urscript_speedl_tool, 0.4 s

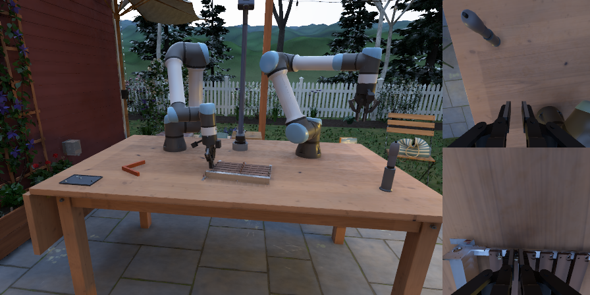R -44 430 1169, 7 100 -6, 23 4 97, 6. L 659 180 1158, 1 100 1, -97 0 24, 18. Camera 470, 0 28 96, 100 -1 0

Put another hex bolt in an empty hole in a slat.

speedl(in_tool([0.000, 0.000, 0.000, 0.02, 0.00, 0.00]), a=5) # right
rq_move(194) # right
speedl(in_tool([0.000, 0.000, 0.000, 0.00, 0.00, 0.00]), a=5) # left
rq_move(202) # left
